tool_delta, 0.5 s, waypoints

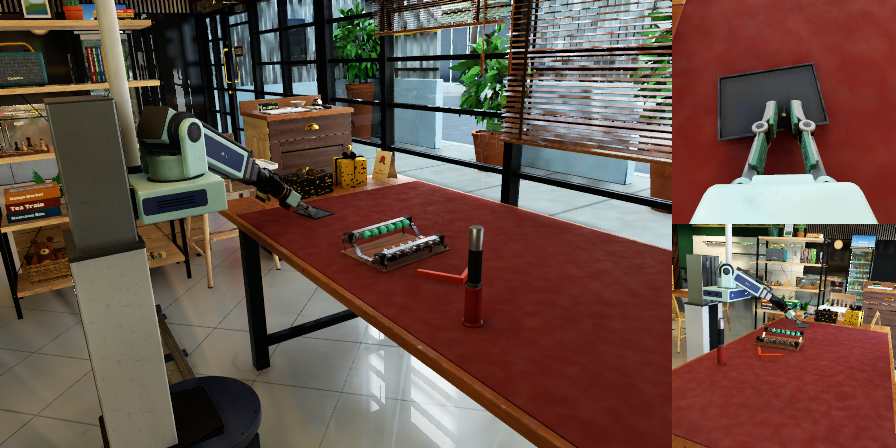R -128 571 1935, 65 64 41, 54 0 -84, 17. Base. Camera 593, -1 31 95, 100 4 0

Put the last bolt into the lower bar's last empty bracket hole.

R499500501500500500491 B500501500
